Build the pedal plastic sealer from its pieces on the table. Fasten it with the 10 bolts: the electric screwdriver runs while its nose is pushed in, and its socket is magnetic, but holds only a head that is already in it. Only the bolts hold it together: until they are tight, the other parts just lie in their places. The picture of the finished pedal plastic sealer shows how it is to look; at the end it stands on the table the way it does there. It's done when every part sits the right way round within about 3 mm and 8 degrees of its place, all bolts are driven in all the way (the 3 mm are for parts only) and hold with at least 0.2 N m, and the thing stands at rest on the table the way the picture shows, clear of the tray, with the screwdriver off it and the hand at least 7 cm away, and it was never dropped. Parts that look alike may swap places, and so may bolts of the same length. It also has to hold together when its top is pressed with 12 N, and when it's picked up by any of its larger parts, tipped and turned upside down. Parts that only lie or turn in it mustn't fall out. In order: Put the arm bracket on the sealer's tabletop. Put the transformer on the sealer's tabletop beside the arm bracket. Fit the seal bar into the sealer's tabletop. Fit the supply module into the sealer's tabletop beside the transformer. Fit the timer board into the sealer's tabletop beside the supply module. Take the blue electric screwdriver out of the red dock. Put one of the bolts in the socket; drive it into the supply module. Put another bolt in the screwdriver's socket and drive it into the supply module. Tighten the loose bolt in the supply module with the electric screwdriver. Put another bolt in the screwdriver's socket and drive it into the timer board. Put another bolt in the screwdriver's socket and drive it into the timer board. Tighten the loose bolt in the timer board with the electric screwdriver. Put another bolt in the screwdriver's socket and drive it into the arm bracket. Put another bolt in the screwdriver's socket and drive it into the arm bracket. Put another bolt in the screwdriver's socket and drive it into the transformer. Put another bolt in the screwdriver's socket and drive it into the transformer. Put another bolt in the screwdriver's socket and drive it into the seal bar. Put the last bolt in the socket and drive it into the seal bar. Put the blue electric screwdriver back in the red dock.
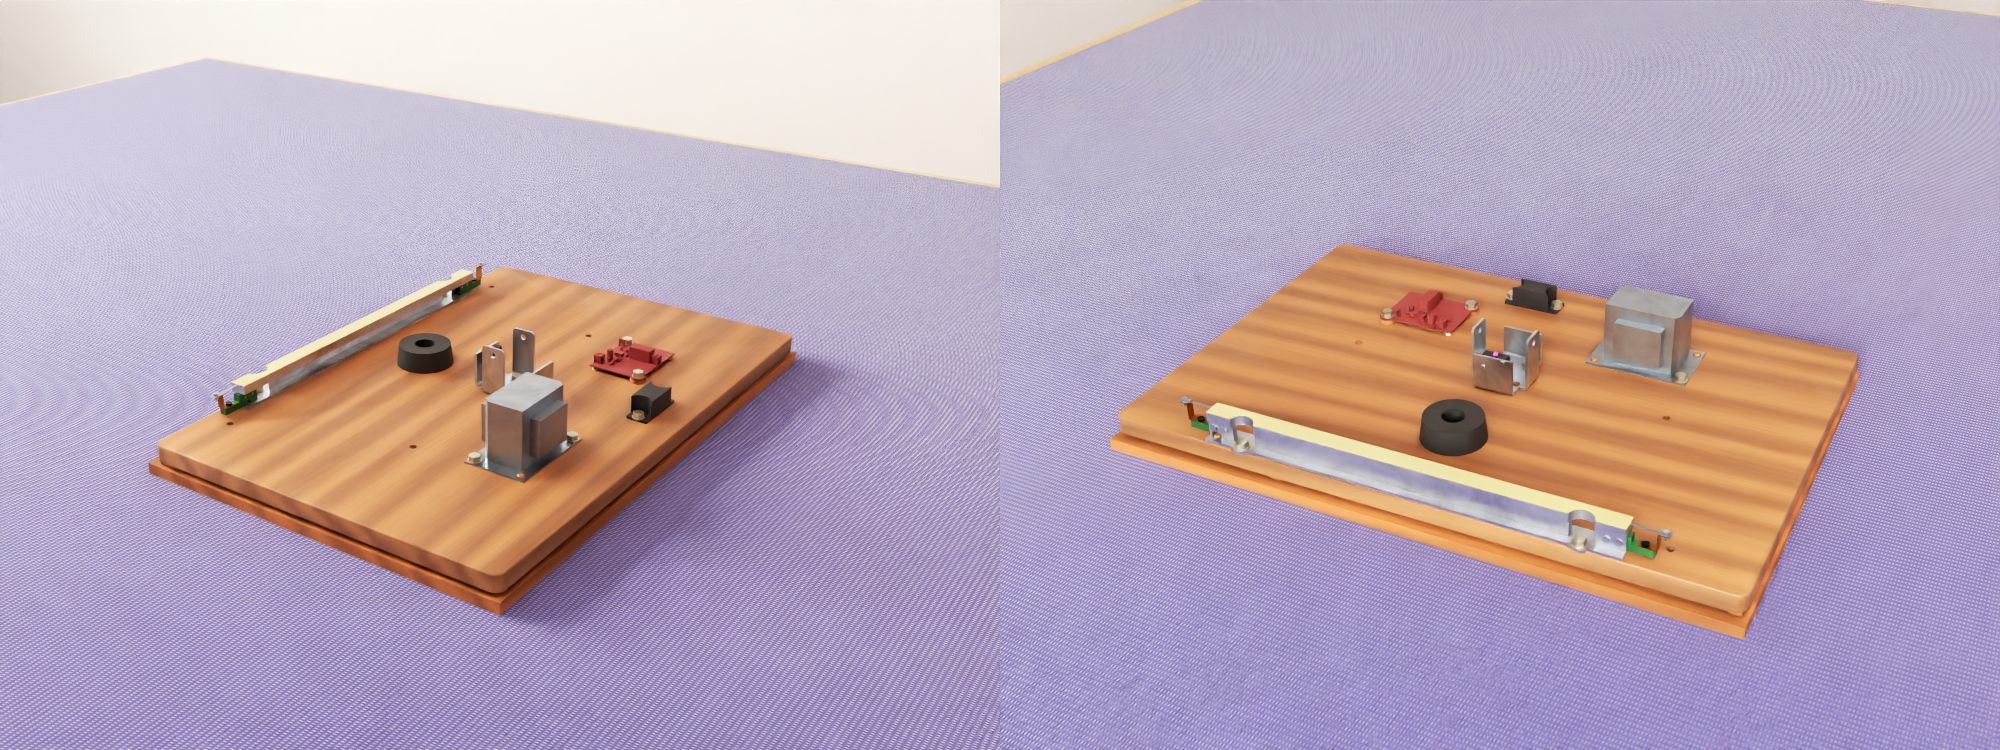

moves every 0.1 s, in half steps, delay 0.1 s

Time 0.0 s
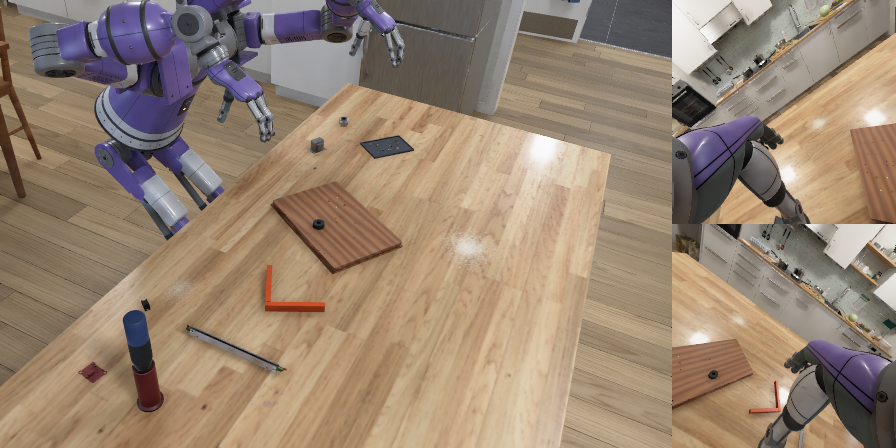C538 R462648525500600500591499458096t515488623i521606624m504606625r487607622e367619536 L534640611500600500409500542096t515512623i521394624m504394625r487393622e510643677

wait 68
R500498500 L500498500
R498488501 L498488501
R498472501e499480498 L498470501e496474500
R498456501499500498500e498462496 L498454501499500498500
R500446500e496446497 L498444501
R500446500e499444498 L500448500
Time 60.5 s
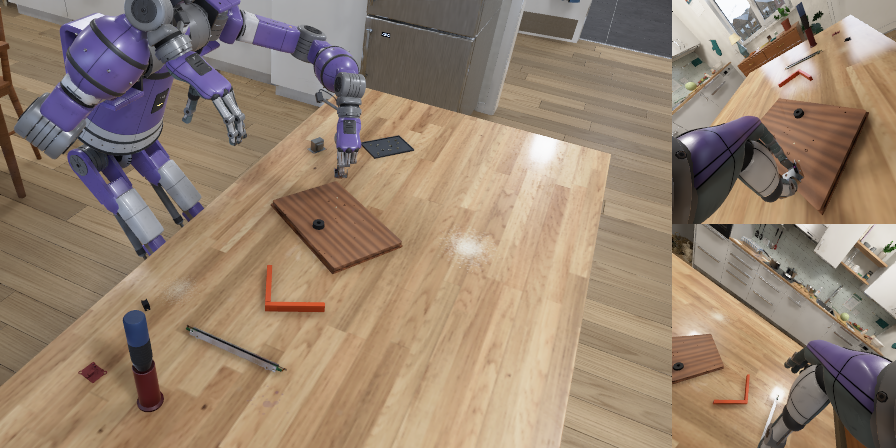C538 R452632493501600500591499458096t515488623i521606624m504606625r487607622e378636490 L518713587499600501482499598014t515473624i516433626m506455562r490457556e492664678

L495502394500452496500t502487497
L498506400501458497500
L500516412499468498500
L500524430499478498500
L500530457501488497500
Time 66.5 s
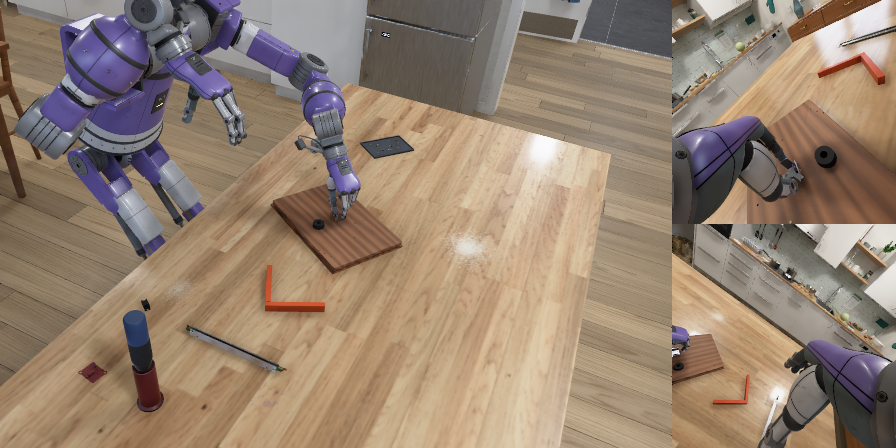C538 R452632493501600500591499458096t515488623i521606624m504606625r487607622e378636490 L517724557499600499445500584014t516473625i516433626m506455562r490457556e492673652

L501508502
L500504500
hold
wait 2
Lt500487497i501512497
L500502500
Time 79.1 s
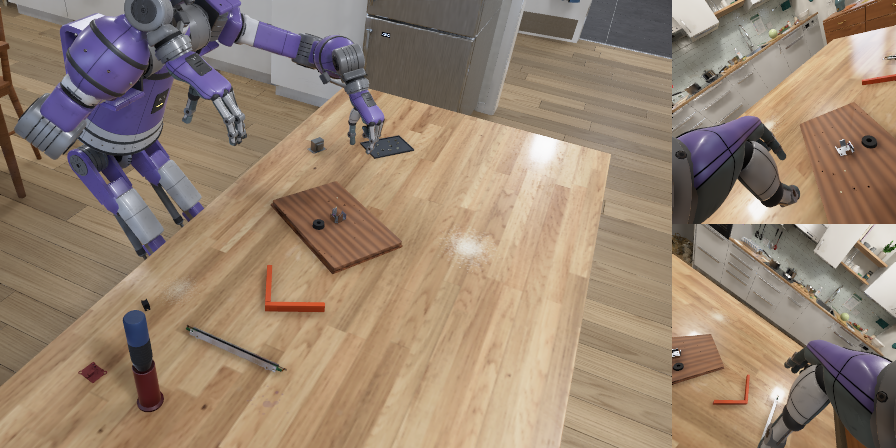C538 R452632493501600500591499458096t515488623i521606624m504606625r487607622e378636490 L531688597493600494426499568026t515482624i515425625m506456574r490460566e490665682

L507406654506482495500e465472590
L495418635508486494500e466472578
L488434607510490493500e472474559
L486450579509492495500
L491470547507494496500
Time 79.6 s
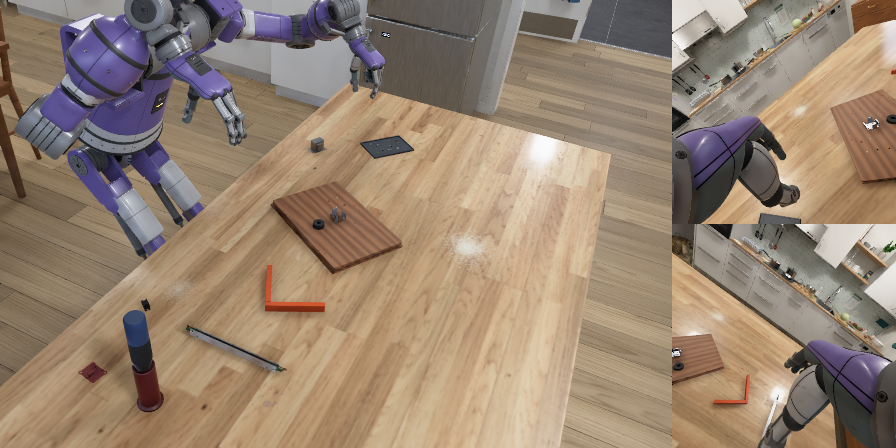C538 R452632493501600500591499458096t515488623i521606624m504606625r487607622e378636490 L530668629500600499419500558026t515482624i515425625m506456574r490460566e482658701

L497486520
hold
hold
hold
hold
hold
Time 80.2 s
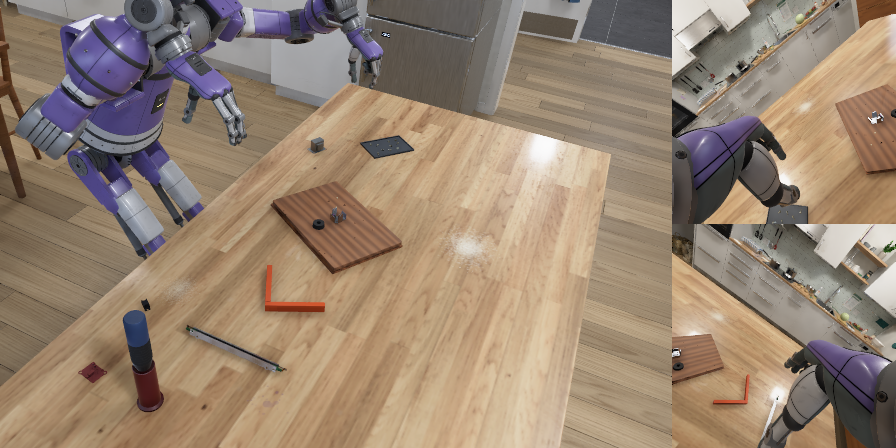C538 R452632493501600500591499458096t515488623i521606624m504606625r487607622e378636490 L530666632500600500418500557026t515482624i515425625m506456574r490460566e481657702

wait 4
B500497500
B500493500
B500488500
B500483500
B500479500
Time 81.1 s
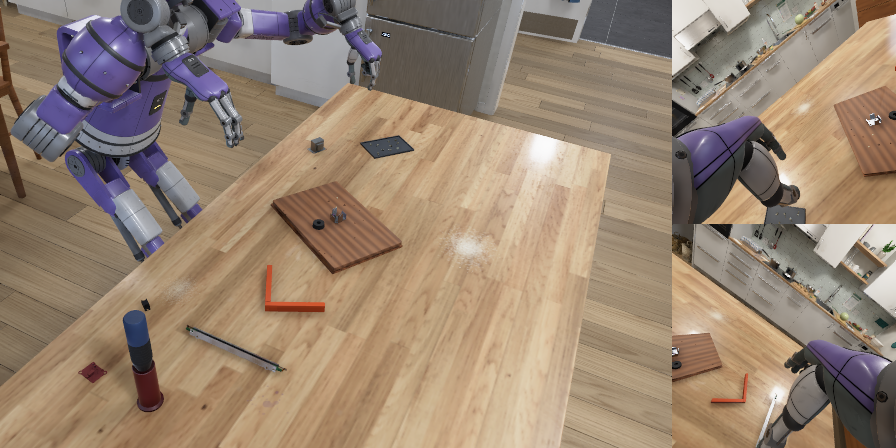C538 R450632490501600499591499458096t515488623i521606624m504606625r487607622e377636486 L528666628500600500418500557026t515482624i515425625m506456574r490460566e479657699

B500474501
B500471501
B500468500
B500466500
B501463500
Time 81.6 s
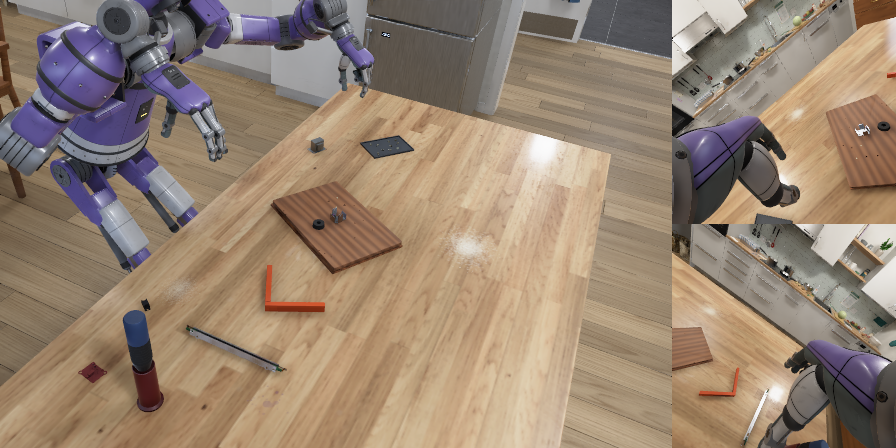C538 R444632476501600499591499458096t515488623i521606624m504606625r487607622e370636472 L522666614500600500418500557026t515482624i515425625m506456574r490460566e473657685

B501462501
B500461501
B500460501
B500461500
B500461500
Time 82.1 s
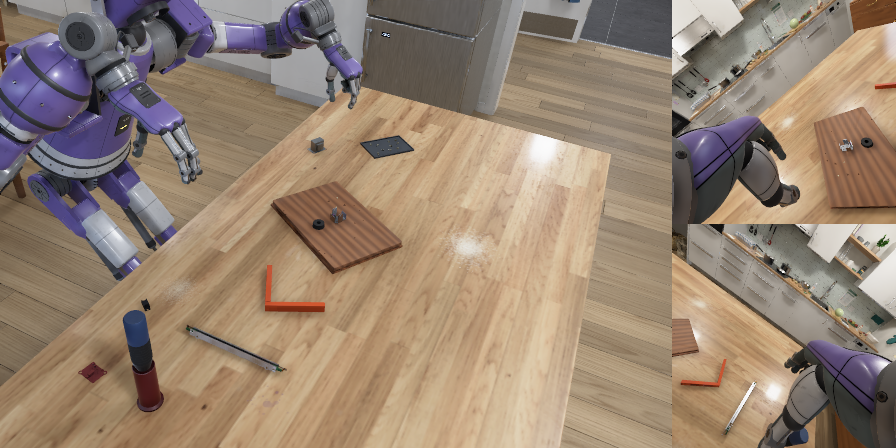C538 R435632457501600500591499459096t515488623i521606624m504606625r487607622e362636454 L513666596500600500418500557026t515482624i515425625m506456574r490460566e464657667

B500464500
B500466501
B500468501
B500472500
B500476500
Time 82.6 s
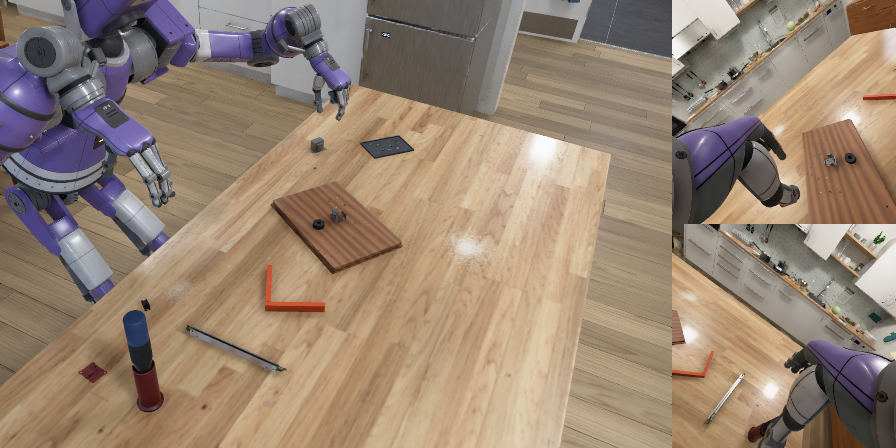C538 R428632441501600500591499459096t515488623i521606624m504606625r487607622e355636438 L506666580500600500418500557026t515482624i515425625m506456574r490460566e457657651

B500480500
B500484500
B500489500
B500494500
hold
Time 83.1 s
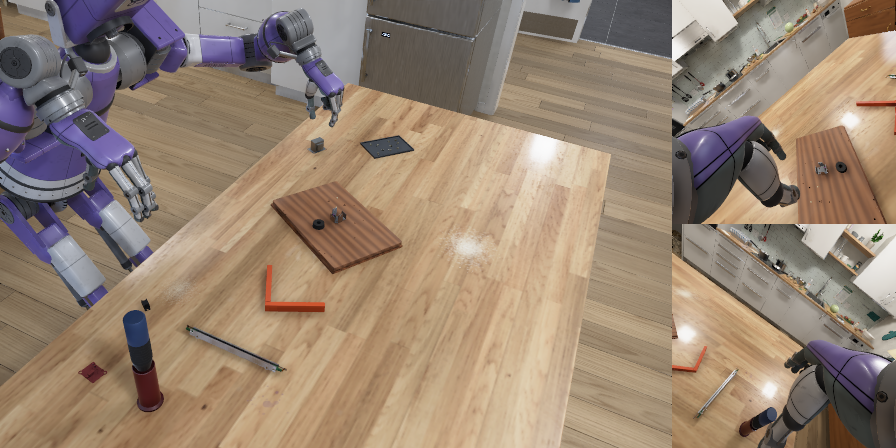C538 R425632435501600500591499459096t515488623i521606624m504606625r487607622e352636431 L503666573500600501418500557026t515482624i515425625m506456574r490460566e454657644

hold
hold
hold
hold
hold
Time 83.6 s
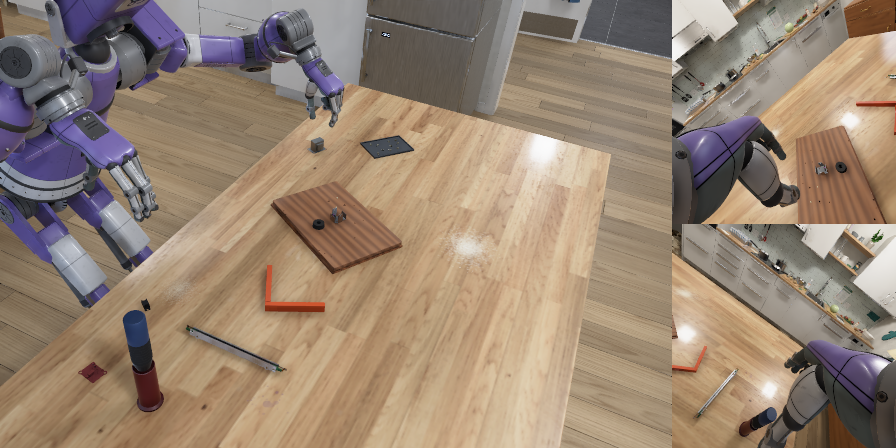C538 R425632435501600500591499459096t515488623i521606624m504606625r487607622e352636431 L503666574500600500418500557026t515482624i515425625m506456574r490460566e454657644

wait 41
Lt500503501i500496501m500500504
Lt500511502i502486502m499498520
Lt500522501i504478501m498478541
Lt500525498i506479499m499453545
Lt500519497i506483497m501442529
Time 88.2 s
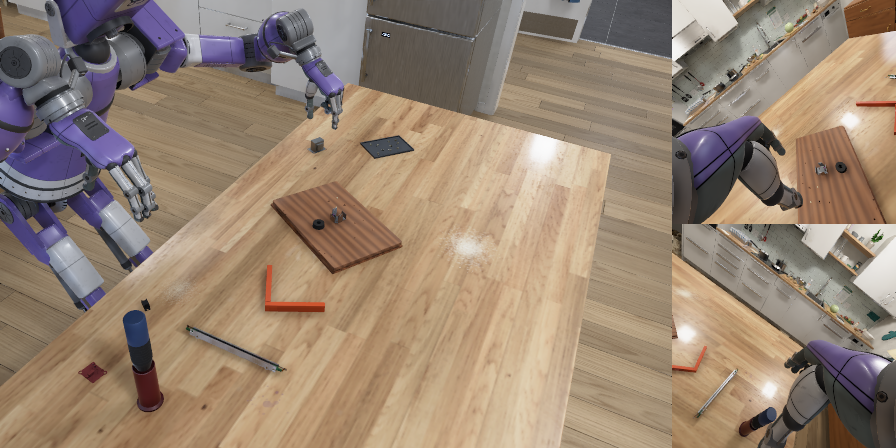C538 R425632435501600500591499459096t515488623i521606624m504606625r487607622e352636431 L503666574500600500418500557056t515498626i518406627m505446607r490460566e454657644

Li505491497m502465510
Lm501479500
hold
hold
hold
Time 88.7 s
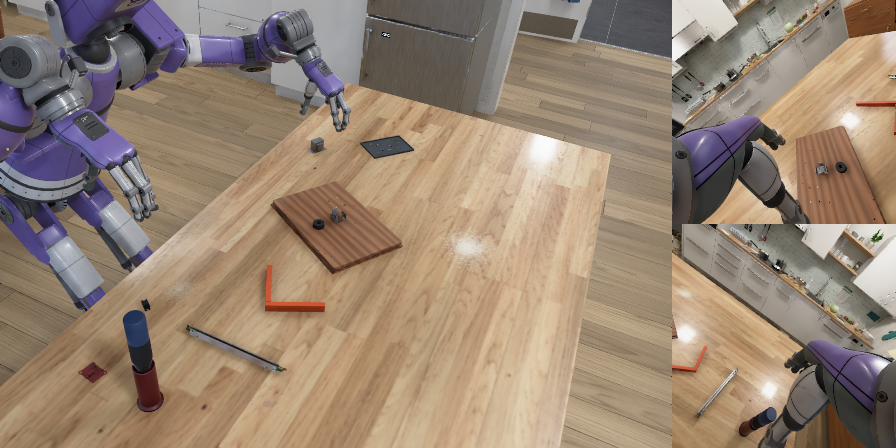C538 R425632435501600500591499459096t515488623i521606624m504606625r487607622e352636431 L503666574500600500418500557096t515512623i524398626m506394625r490460566e454657644

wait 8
Lt500494501i500499500m500502500
L501504506500494500500t500488501i500505500m500508500
L500508513500486500500t500485501i500509500m500512500
L498516526500474500500t500487500i500510499m500512500
L497522538500462500500t500488500i500509499m500512500
L498528548500452500500t500494500i500511500m500512500
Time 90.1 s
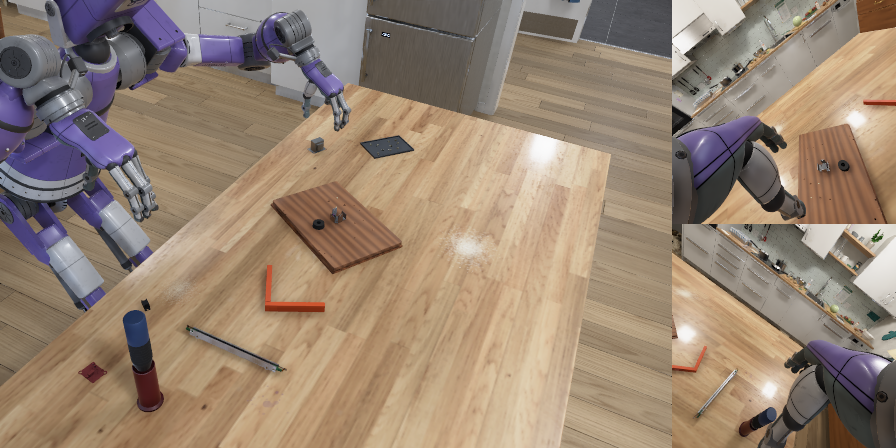C538 R425632435501600500591499459096t515488623i521606624m504606625r487607622e352636431 L503669577500600500411500545072t515495624i523409625m506406625r490460566e451657648

L499532555500444500500t500492500i500506500m500512500
L500534556500440500500t500495500i500505500m500505500
L499538559501438502500i500504500m500504500
L499540559501438502500t500497500i500503500
L497540560502438499500t500493499i500505500m500504499r500500497
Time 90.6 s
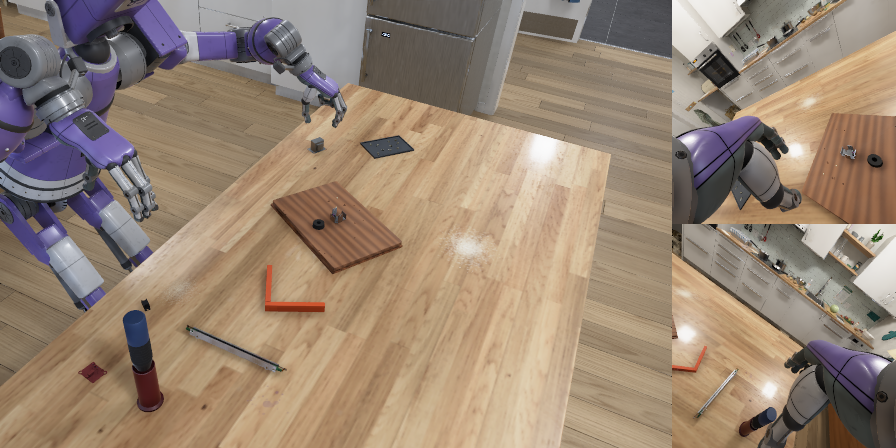C538 R425632435501600500591499459096t515488623i521606624m504606625r487607622e352636431 L502677592500600500400500496052t515486624i523419625m506419625r490460566e445655654

L497536560502438499500t501487499i500507500m500507499
L495536561500438500500t500502500i500501500m501500500r500500501
L497536560500438500500i500498500
L499538559501438502500m500497501
L499538559501438502500
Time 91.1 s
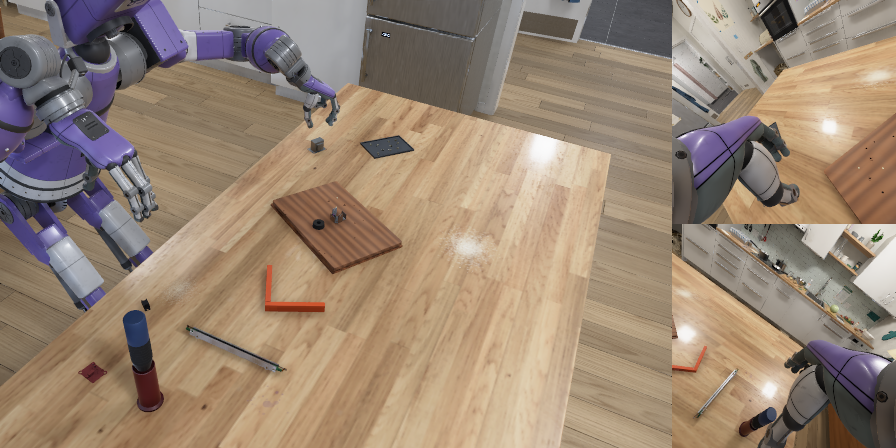C538 R425632435501600500591499459096t515488623i521606624m504606625r487607622e352636431 L502687607500600500418500443047t515484624i523422625m507421625r490460566e443657656

L496538558500440500500e497506499
L496538558502440499500e499496503
L496538558503438501500e504484503
L498538557501438502500e505478502
L499536559500440500500e505476502
